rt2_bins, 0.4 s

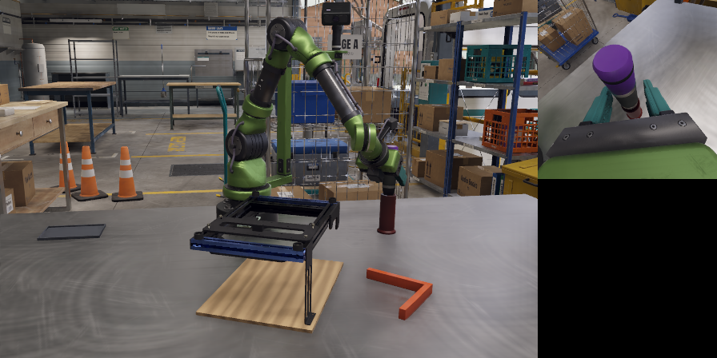R 346 149 143, -4 82 -57, 100 5 0, 55. Camera 859 -1052 431, -58 78 -22, 80 60 0

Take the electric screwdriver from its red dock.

0 128 128 129 128 128 128 184
